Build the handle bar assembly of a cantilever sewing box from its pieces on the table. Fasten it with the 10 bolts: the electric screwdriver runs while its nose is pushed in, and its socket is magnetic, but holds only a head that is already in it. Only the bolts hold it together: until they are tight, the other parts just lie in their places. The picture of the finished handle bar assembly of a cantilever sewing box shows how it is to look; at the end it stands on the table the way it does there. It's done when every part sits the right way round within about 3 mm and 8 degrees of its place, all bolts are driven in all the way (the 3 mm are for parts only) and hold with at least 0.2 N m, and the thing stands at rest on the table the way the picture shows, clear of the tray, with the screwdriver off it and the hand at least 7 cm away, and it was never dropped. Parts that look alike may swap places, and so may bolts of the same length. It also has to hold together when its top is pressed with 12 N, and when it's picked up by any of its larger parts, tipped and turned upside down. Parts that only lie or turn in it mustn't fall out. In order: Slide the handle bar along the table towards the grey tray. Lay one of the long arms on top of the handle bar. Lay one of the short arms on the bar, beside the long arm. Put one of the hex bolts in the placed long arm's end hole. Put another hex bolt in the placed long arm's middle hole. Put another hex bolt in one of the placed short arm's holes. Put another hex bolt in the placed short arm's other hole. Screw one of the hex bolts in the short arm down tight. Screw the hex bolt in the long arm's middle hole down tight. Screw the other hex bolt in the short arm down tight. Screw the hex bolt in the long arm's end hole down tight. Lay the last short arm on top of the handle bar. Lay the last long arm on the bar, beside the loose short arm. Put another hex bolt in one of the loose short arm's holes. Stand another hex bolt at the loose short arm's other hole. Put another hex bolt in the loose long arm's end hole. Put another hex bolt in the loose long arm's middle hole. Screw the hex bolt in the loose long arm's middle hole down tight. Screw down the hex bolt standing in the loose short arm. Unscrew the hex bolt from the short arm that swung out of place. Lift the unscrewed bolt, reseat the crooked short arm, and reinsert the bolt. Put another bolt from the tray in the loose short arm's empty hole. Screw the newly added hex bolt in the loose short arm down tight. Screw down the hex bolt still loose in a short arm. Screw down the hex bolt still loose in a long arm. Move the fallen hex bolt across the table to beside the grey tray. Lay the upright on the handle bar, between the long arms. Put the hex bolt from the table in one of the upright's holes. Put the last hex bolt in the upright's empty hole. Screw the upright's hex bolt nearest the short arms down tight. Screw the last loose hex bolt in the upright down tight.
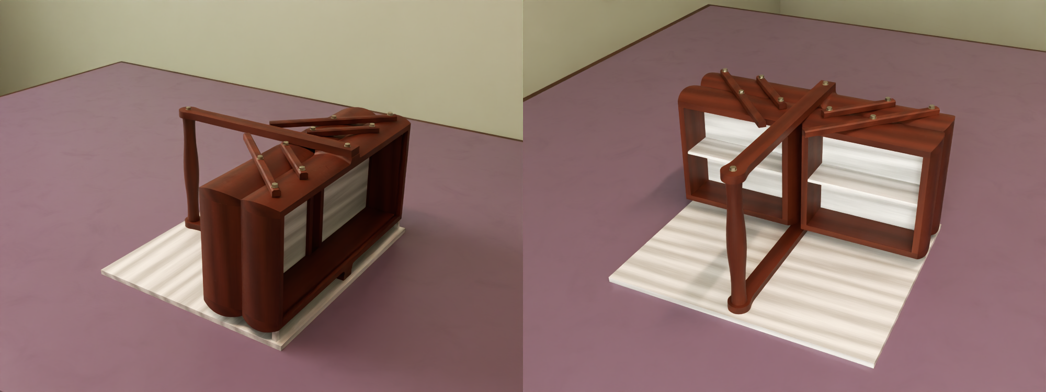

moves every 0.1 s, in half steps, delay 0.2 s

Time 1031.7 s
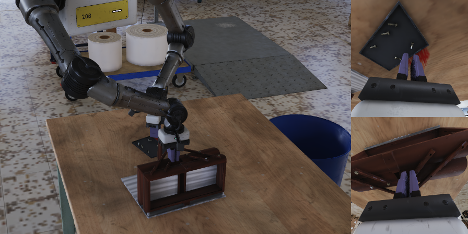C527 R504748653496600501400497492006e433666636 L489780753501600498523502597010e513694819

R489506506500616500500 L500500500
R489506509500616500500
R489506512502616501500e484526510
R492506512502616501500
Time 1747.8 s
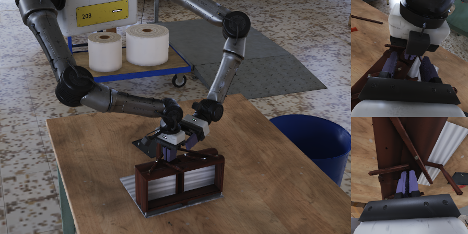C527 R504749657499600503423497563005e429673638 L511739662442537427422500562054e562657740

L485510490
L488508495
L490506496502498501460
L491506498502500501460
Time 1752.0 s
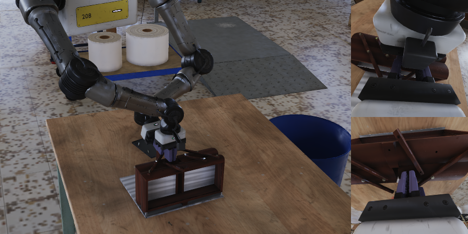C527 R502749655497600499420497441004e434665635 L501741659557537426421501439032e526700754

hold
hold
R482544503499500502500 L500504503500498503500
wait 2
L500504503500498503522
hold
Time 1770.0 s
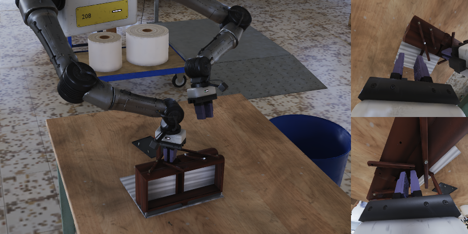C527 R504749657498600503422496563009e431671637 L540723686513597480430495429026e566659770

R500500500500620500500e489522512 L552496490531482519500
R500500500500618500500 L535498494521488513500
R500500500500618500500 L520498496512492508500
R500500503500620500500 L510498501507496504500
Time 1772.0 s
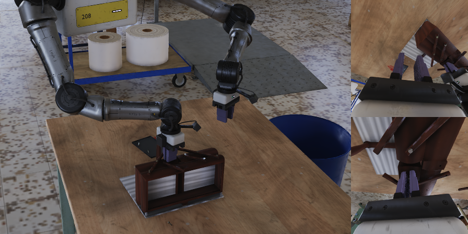C527 R504750653502600497562496422006e423694658 L551722684500600503440503420026e567656761

hold
hold
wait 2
R501500498500482500500
R501500498500436500500
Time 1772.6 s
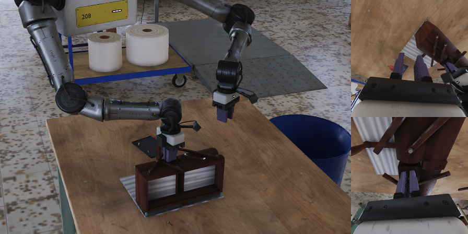C527 R504750653502600497562496422006e423693658 L551722684500600504440503420026e567656761

R501500498500396500500e503474463
R500500497500382500500
R500500497500380500500
R501500498500380500500e506470466
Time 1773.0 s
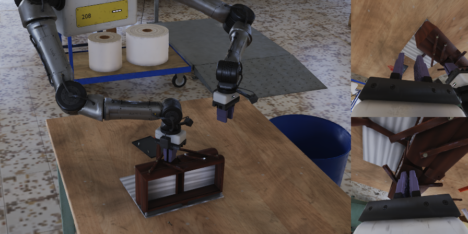C527 R506750654504600499599496486006e424689652 L551722684500600503440503420026e567656761

R501498498500380500500
R501498498500380500500
R501498498500380500500
R500498500500380500500e511468475
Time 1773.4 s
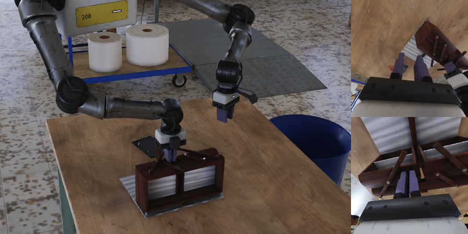C527 R506750656503600503573496569006e426683645 L551722684500600503440503420026e567656761

R500498500500382500500
R500498497500382500500
R500498497500380500500
R501498498500380500500e514468481
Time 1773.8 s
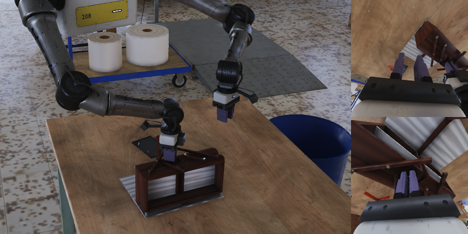C527 R505750657500600504492496600006e428677641 L551722684500600504440503420026e567656761

R501498498500382500500
R501498498500382500500
R501498498498382499500
R501498498498382499500e513472488
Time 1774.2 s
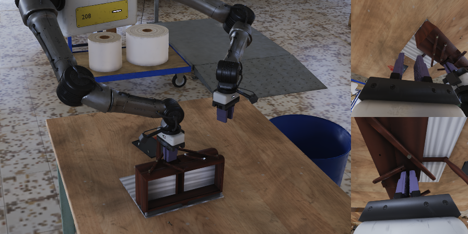C527 R504750657497600503417496556006e431672638 L551722684500600504440503420026e567656761

R501498498500382500500
R501498498500380500500
R500500500498382499500
R500500500498382499500e514476493
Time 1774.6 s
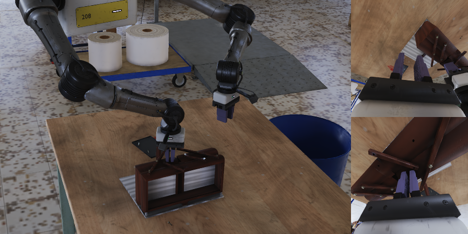C527 R502750656496600500402496482006e433666636 L551722684500600504440503420026e567656761

R500500500500382500500
R502500501500380500500
R502500501501380498500
R502500501500382500500
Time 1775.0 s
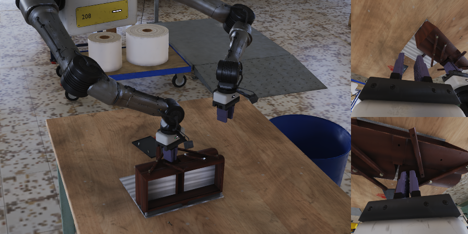C527 R503750654498600496453496412006e436662635 L551722684500600503440503420026e567656761

R502500501500418500514e511484499
R502500501500510500504
R502500501501588498500
R500500500500616500500
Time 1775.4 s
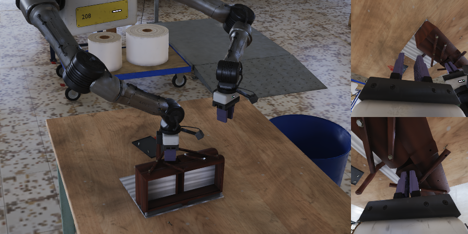C527 R503750654499600496488496401016e438660634 L551722684500600503440503420026e567656761

R498500499500618500500e490516502
R500500500500620500500
R501500498500620500500
R498500499500620500500
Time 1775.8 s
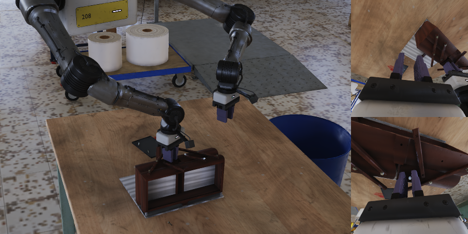C527 R503749655497600498421496438010e435664635 L551722684500600503440503420026e567656761

R498500499500620500500e488518505
R498500499500620500500
R501500498500620500500
R500502500500618500500
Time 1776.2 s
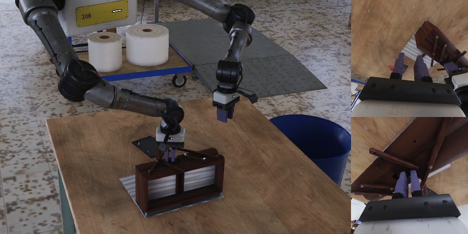C527 R503749656497600502406496534010e432668636 L551722684500600503440503420026e567656761

R500502500500618500500e489522509
R500500500500620500500
R500500500500620500500
R499500502500620500500 L500500500
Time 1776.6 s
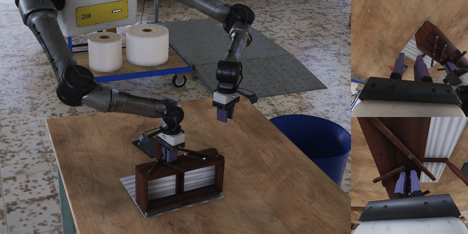C527 R505749657500600504468496595010e429674639 L551722684500600503440503420026e567656761

R499500502500618500500e490524518
R500500500500618500500
R503500500500620500500
R500502500500620500500e491528522
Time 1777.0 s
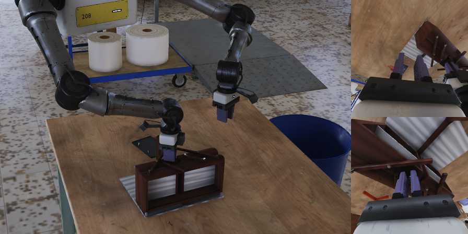C527 R506749656503600503554496584010e427679642 L551722683500600503440503420026e567656761

R499502502500618500500
R500500500500618500500
R500500500500620500500e492526527
R500500500500620500500
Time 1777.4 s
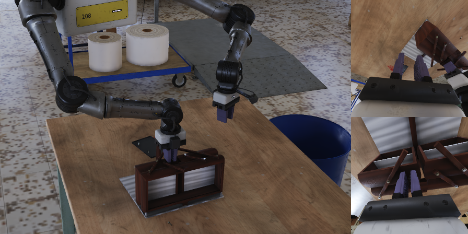C527 R506749654504600500599496510010e424686648 L551722684500600503440503420026e567656761

R500500500500618500490
R500502500500618500500e496528534
R500500500499600502500
R500498500499554502500
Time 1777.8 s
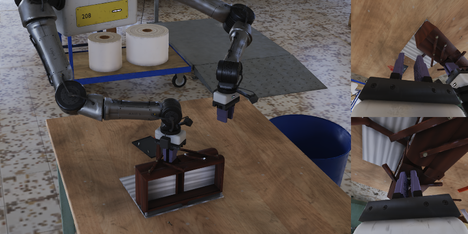C527 R505750653503600498577496437008e423692655 L551722684500600504440503420026e567656761

hold
hold
hold
hold
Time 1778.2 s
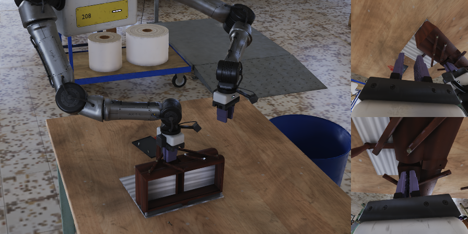C527 R504750653502600497560496420006e423693657 L551722684500600503440503420026e567656761

hold
hold
hold
hold
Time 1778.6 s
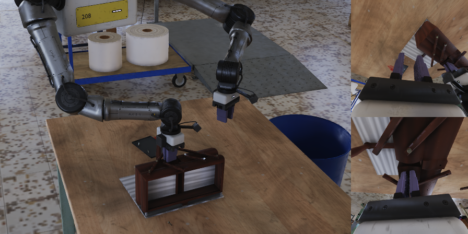C527 R504750653502600497560496420006e423693657 L551722684500600503440503420026e567656761

hold
R501498498500474500500
R501498498500426500500
R501498498501394498500e503474463
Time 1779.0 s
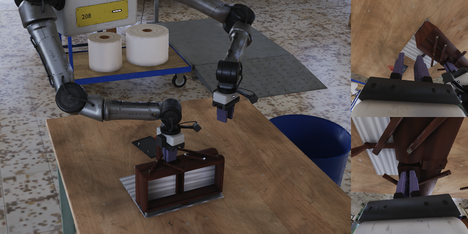C527 R505750653502600497572496431006e423693657 L551722684500600504440503420026e567656761

R501498498500384500500
R500498500500380500500
R500498500500380500500e506470466
R499498502500382500500
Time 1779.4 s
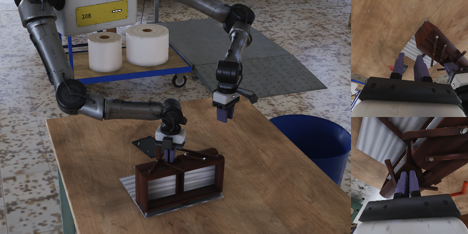C527 R506750654504600500599496511006e424687650 L551722684500600503440503420026e567656761

R499498502500382500500
R499498502500380500500
R499498502500380500500e514468475
R499498502500382500500
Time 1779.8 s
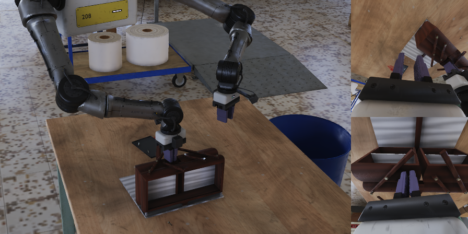C527 R506750656503600503553496584006e426681644 L551722684500600503440503420026e567656761

R499498502500382500500
R499498502500382500500
R498498499500380500500e513470482
R498498499500380500500
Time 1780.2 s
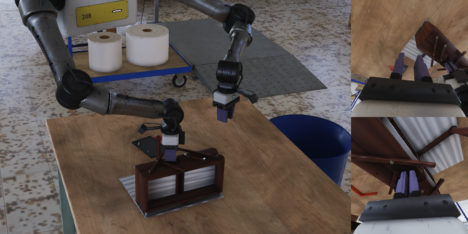C527 R505750657500600505468496595006e429675640 L551722684500600503440503420026e567656761

R498498499498382499500
R500498500498382499500
R500498500500382500500e515472489
R501498498500380500500
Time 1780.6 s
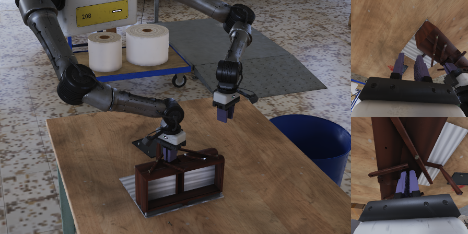C527 R503750657497600502411496544006e431670637 L551722684500600504440503420026e567656761

R501498498500380500500
R501498498500380500500
R501498498500382500500e512476492
R501498498500382497500
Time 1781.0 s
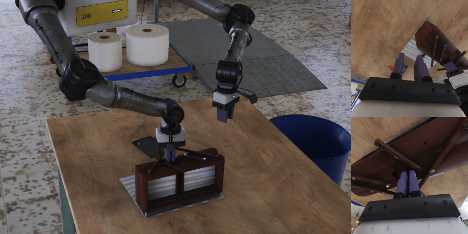C527 R502750655496600499415496448006e434665635 L551722684500600504440503420026e567656761

R501498498501380498500
R501498498500380500500
R501498498500380500500e514478499
R503498500500436500515
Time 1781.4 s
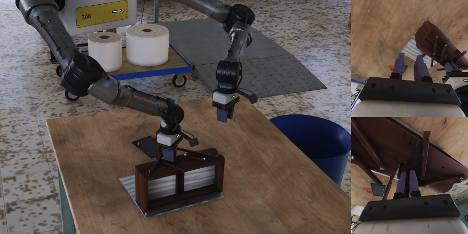C527 R503750654499600496488496401006e437661634 L551722684500600503440503420026e567656761

R503498500500530500504
R503498500498596499500
R503498500498618499500
R500500500501620498500e489516501
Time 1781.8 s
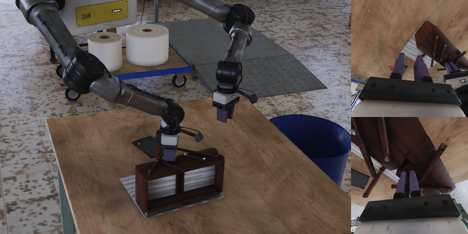C527 R503749654498600496472496404010e437661634 L551722684500600504440503420026e567656761

R497502500500620500500
R498500499500620500500
R500500500500620500500
R500500500500620500500e489520506
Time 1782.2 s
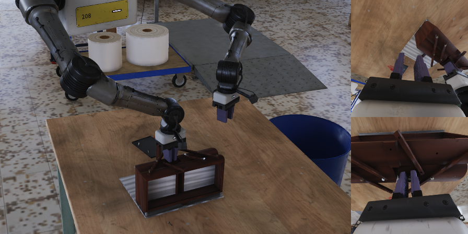C527 R502749655496600500404496473010e434665635 L551722684500600503440503420026e567656761

R500502500500620500500
R500500500500618500500
R499502502500618500500
R500500500500620500500e489522509
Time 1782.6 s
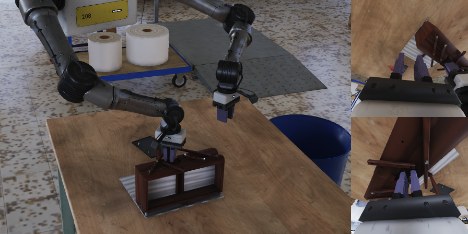C527 R504749657497600503419496558010e431670637 L551722684500600503440503420026e567656761

R501500498500620500500
R501500498500620500500
R502500501500620500500
R499500502500618500500e491522516
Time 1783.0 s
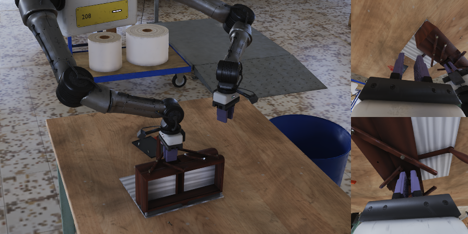C527 R505749657500600504484496599010e429675639 L551722684500600503440503420026e567656761

R499500502500618500500
R500500500500620500500
R499502502500620500500
R500500500500618500500e491526522
